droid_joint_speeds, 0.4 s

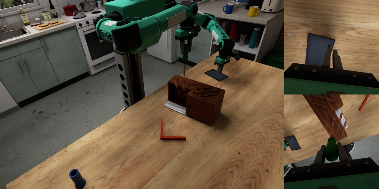R joints 100 20 -88 114 -79 91 106, 443 5 1109, 1 0 -100, -20 -98 0, 34. L joints 35 60 -52 109 66 -87 35, 484 355 826, -5 -3 -100, -10 -99 4, 7. Torso joints 678. Base. Camera 1002 -740 1544, -63 47 -61, 65 75 -10

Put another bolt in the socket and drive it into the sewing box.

[0.00, 0.00, 0.00, 0.00, 0.00, 0.00, 0.00, 1.00, -0.09, 0.03, -0.04, 0.02, -0.17, 0.14, -0.04, 0.92, 0.000, 0.000, 0.000, 0.000]
